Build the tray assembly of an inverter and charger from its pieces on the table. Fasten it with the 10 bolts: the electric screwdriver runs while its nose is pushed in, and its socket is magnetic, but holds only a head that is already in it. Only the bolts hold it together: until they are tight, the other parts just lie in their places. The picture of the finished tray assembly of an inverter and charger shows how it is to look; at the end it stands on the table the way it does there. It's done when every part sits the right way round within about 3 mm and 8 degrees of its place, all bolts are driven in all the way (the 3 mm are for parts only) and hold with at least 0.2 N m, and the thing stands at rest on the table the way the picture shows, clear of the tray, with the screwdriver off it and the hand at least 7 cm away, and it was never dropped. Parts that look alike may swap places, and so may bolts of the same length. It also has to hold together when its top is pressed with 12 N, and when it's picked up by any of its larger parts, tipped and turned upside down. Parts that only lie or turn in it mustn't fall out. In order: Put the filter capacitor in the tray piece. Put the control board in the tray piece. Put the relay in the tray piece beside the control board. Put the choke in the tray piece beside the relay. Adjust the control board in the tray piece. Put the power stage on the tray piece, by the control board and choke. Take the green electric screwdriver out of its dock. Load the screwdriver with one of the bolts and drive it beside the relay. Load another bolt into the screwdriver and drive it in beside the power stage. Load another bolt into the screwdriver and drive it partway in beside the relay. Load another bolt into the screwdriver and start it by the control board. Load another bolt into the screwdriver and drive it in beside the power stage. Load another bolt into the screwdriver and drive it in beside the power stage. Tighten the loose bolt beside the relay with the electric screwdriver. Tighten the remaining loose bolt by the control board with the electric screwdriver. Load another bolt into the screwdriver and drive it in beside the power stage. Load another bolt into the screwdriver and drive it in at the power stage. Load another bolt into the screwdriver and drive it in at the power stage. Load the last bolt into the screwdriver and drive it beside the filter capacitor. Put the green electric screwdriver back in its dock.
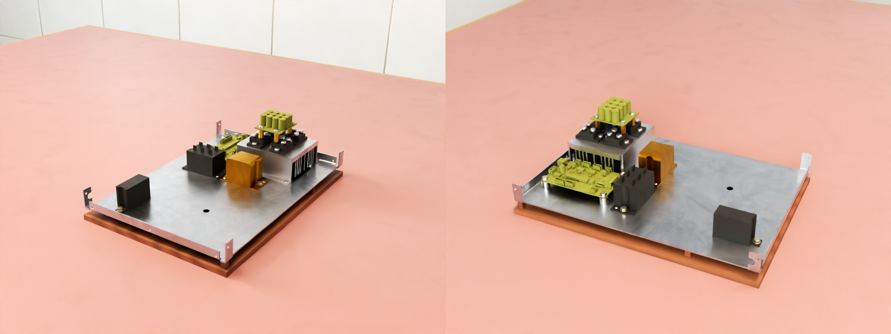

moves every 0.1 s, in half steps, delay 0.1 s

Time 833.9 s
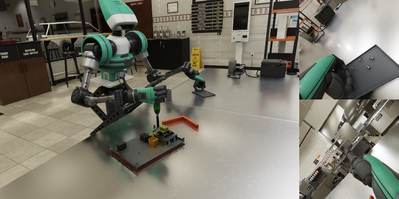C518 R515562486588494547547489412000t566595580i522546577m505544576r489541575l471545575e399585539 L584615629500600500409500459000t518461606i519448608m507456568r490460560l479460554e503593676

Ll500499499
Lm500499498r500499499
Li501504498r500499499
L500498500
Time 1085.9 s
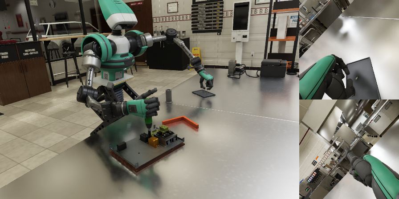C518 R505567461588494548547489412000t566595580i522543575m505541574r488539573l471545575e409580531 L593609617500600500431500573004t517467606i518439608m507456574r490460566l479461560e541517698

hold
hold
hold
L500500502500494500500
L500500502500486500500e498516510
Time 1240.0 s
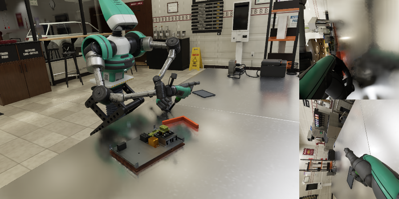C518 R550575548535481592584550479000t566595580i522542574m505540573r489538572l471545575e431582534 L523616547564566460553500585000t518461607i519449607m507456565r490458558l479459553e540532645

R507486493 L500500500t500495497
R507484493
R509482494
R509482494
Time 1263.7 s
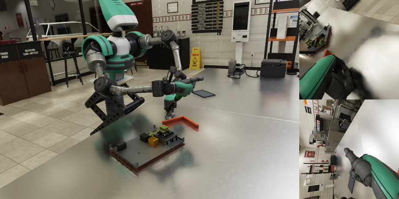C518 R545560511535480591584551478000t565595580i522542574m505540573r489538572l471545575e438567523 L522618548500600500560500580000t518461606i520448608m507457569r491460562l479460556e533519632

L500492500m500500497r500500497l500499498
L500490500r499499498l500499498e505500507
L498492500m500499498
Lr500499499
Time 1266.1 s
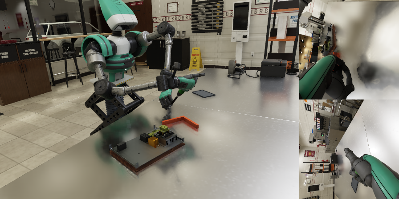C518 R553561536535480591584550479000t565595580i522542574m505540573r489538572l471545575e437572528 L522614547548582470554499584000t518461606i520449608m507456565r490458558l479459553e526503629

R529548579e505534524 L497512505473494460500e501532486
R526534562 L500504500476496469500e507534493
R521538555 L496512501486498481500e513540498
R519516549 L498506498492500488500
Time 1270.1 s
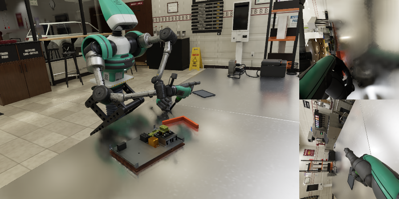C518 R549576549535481592584550478000t566595580i522542574m505540573r489538572l471545575e430582535 L522616548564566461553500585000t519461606i519449608m507456565r490458558l479459553e530515630

R495510505
hold
R499506506
R501508506 Lt499496498i500501500
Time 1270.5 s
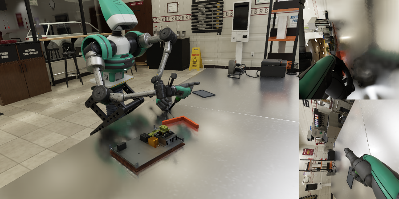C518 R549576549535482592584550478000t566595580i522542574m505540573r489538572l471545575e430582534 L522616548564566460553500585000t519462606i520451606m507456565r490458558l479459553e530515630

hold
hold
R497504504
hold
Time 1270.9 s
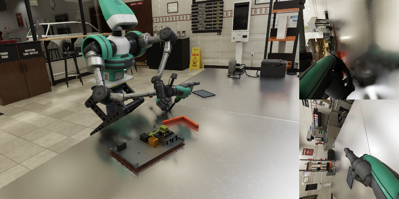C518 R549576549535482592584550478000t566595580i522542574m505540573r489538572l471545575e430582534 L522616548564566460553500585000t519461606i520450606m507456565r490458558l479459553e530515630

hold
hold
hold
R500502498
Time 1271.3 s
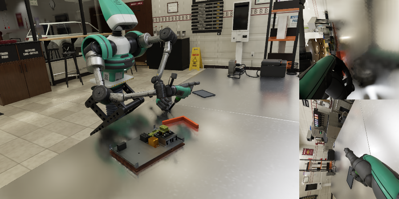C518 R549576549535482592584550478000t566595580i522542574m505540573r489538572l471545575e430582534 L522616548564566460553500585000t519461606i520450606m507456565r490458558l479459553e530515630

R504496493
R506492491
R508492491
R507488493
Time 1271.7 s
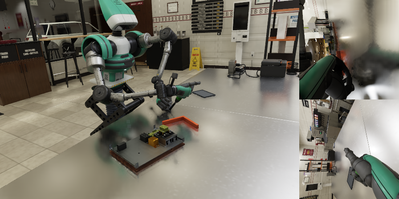C518 R551575547535480592584551479000t565595580i522542574m505540573r489538572l471545575e431581534 L523616547565565461552500585000t518460606i519450607m507456565r490458558l479459553e530514630

R507484493502502500500
R509482494
R511482494
R507488495
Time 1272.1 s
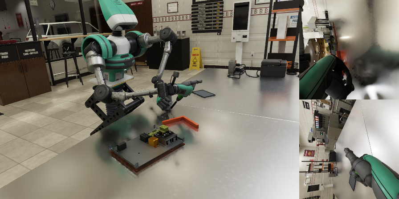C518 R553571546536479591583551479000t565595580i522542574m505540573r489538572l471545575e433580534 L523616547565565461552500585000t518460606i519450607m507456565r490458558l479459553e530514630

R502492498
hold
hold
hold
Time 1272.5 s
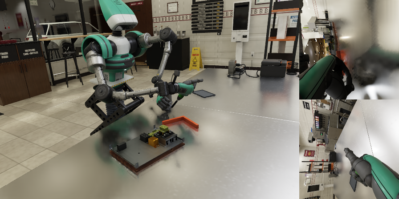C518 R553571546536479591583551479000t565595580i522542574m505540573r489538572l471545575e434580533 L523616547565565461552500585000t518460606i519450607m507456565r490458558l479459553e530514630

hold
hold
hold
hold
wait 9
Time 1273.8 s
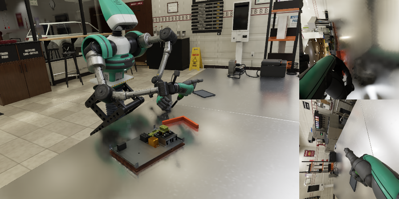C518 R553571546536479591583551479000t565595580i522542574m505540573r489538572l471545575e434580533 L523616547565565461552500585000t518460606i519450607m507456565r490458558l479459553e530514630

hold
hold
hold
hold
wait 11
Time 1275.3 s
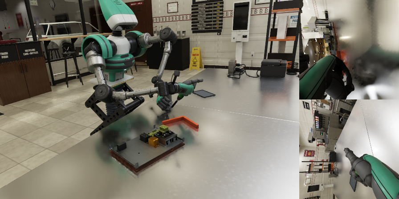C518 R553571546536479591583551479000t565595580i522542574m505540573r489538572l471545575e434580533 L523616547565565461552500585000t518460606i519450607m507456565r490458558l479459553e530514630

hold
hold
hold
hold
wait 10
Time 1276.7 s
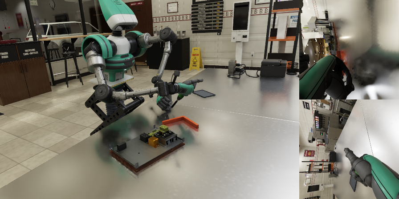C518 R553571546536479591583551479000t565595580i522542574m505540573r489538572l471545575e434580533 L523616547565565461552500585000t518460606i519450607m507456565r490458558l479459553e530514630

hold
hold
hold
hold
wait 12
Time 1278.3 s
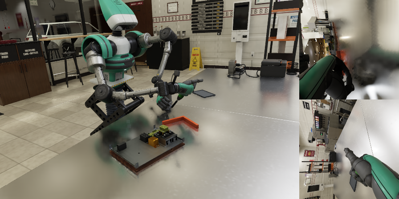C518 R553571546536479591583551479000t565595580i522542574m505540573r489538572l471545575e434580533 L523616547565565461552500585000t518460606i519450607m507456565r490458558l479459553e530514630

hold
hold
hold
hold
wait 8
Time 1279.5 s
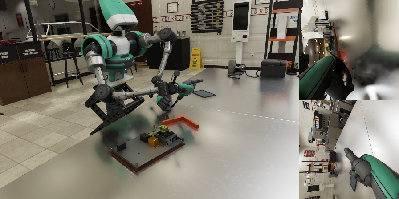C518 R553571546536479591583551479000t565595580i522542574m505540573r489538572l471545575e434580533 L523616547565565461552500585000t518460606i519450607m507456565r490458558l479459553e530514630

hold
hold
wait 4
R502492498 L498492502t500499499i500499500m500500502r500500502l500500501e507500507
R502484492498500500500 L495480505500498502500t499501500i499496501m499499504r500501504l500500503
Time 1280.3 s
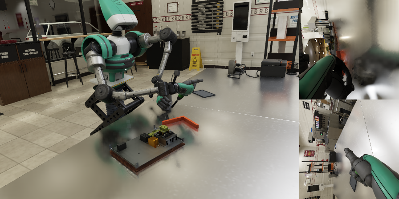C518 R553570546536479591583551479000t565595580i522542574m505540573r489538572l471545575e434580533 L522615547564566461552500585000t518460605i519449607m507456566r490459559l478459554e531515631

R495472483494504499500 L496460507499498504500t500505501i499492501m499500505l500501503e520490533
R482460470493510496500e476486479 L498438510497496505500t499503501i499495501m500500504e530484551
R462456454489514494500 L507420516496494507500t500506501i499493501r500500502l500500502e539482571
R445462438487516493500 L516414522498492512500t500503500i500497500m500500502r500500502l500500502e538480583
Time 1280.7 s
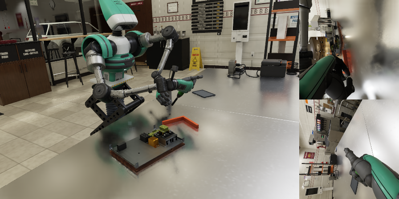C518 R550565540541483590583547471000t565595580i522542574m505540573r489538572l471545575e429578530 L522604550563567461550503587000t517464606i518442608m506455571r490459563l478460556e536512640

R435462426486516491500e433490476 L529406526497490516500t500506501i499494500m500500502r500500502
R430470423486516491500 L540408537494488519500t500503500i500497500r500500502l500500502
R428482422487516493500 L545424548495486524500t500505500i499495500m500501501r500500502l501501502
R431472419487516491500 L555424550495484524500t500503500m500501501
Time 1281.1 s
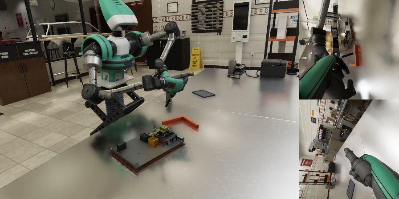C518 R536558523551488585581539457000t565595580i522542574m505540573r489538572l471545575e415576525 L530586557557574464542512590008t517469607i518437608m506456573r490459565l478461559e541503660

R430480421487516491500 L561436559495482525500t500504500i499496500e497458597
R428482420487516491500 L567444564495482525500m500500501
R428484420487516491500 L568450567497480526500t500504500i500496500
R426488420489516492500 L568458567499480526500
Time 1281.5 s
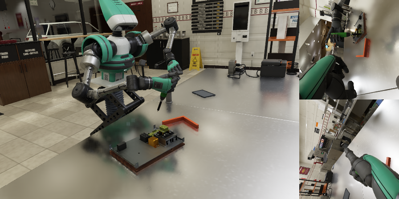C518 R521555504561493579577528443000t565595580i522542574m505540573r489538572l471545575e404575525 L544573572546583468524523594016t518474607i517431608m506456574r490459566l479461560e539496680

R426490420489514492500e460494506 L570462569499478526500t499504500i499496500
R426492420487514491500 L571468572499478526500e471478572
R435492428489514494500 L565476564500478522500t499504500i499497500e477492563
R444494436491512494500 L560484557500480520500e487512556
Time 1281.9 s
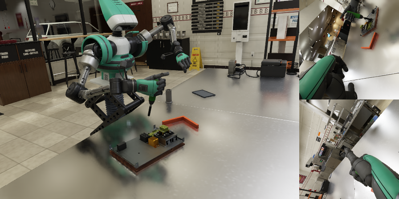C518 R508554489568494573572520434000t565595580i522542574m505540573r489538572l471545575e397574526 L555568584536589472508528596021t517478607i517428608m506456574r490459566l479461560e533492696

R447492438491512494500 L558486555502480519500t500504500i500497500e490526557
R441496431489514494500 L563490562502478523500i500497500e492538562
R432498425487514493500 L566494568503478525500t500503500i500497500e493556564
R426496424486516491500 L569496573503476527500e496570562
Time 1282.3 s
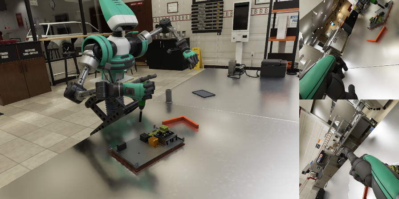C518 R494553472575496566566510425000t565595580i522542574m505540573r489538572l471545575e395574527 L569566599523595477486526595027t517482607i516424608m506456574r490459566l479461560e531500709

R425500426487518491500 L569504573505474527500i499498499e496572550
R423502425486518491500 L566508566505472526500e495554534
R425512426486518491500 L552516555505476524500i500499500
R434510434486518491500 L538510536505482517500e498522508
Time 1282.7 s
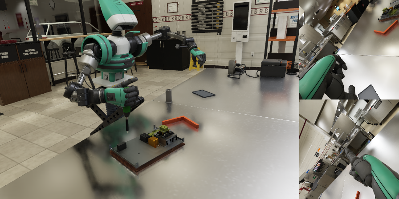C518 R481554458582496557557499418000t565595580i522542574m505540573r489538572l471545575e395573527 L580567611511598482467521592029t517483607i516422607m506456574r490459566l479461560e530512717

R444512446487518491500e504504499 L520510520504488511500
R460510463489514494500 L508506510e502510500
R476498479491510496500 L504494503500498500500
R489506494
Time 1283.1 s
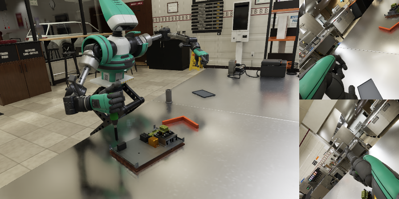C518 R472556448588496548547489412000t565595580i522542574m505540573r489538572l471545575e396574527 L583569614507599484461517590029t517483607i516422608m506456574r490459566l479461560e531514717

L500498500
R502500500500500500500
hold
R500498502
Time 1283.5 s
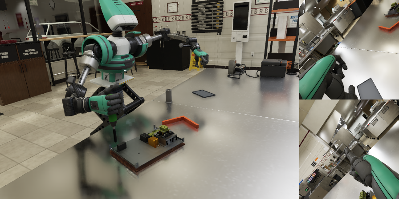C518 R472557448588495547547489412000t565595580i522542574m505540573r489538572l471545575e396575527 L583569614507599484461517590029t517483607i516422608m506456574r490459566l479461560e531514717

hold
hold
hold
hold
hold
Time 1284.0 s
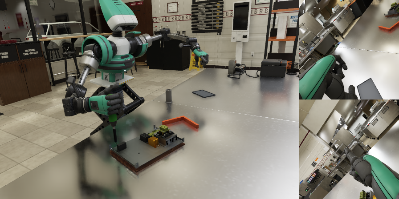C518 R472556448588495547547489412000t565595580i522542574m505540573r489538572l471545575e396575527 L583569614507599484461517590029t517483607i516422608m506456574r490459566l479461560e531514717

hold
hold
hold
hold
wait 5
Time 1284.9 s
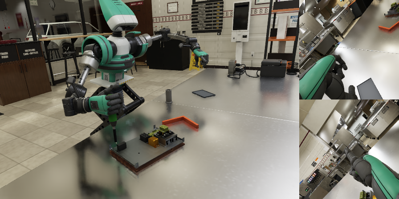C518 R472556448588495547547489412000t565595580i522542574m505540573r489538572l471545575e396575527 L583569614507599484461517590029t517483607i516422608m506456574r490459566l479461560e531514717

hold
hold
hold
hold
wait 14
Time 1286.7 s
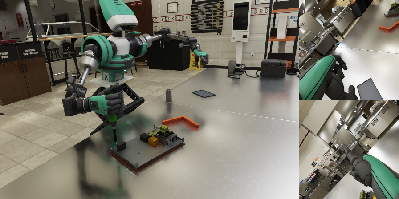C518 R472556448588495547547489412000t565595580i522542574m505540573r489538572l471545575e396575527 L583569614507599484461517590029t517483607i516422608m506456574r490459566l479461560e531514717

hold
hold
hold
hold
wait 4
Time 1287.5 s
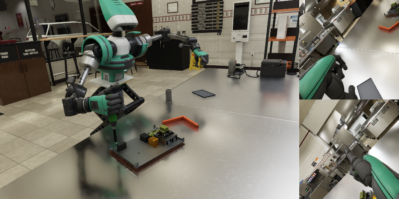C518 R472556448588495547547489412000t565595580i522542574m505540573r489538572l471545575e396575527 L583569614507599484461517590029t517483607i516422608m506456574r490459566l479461560e531514717

hold
hold
hold
hold
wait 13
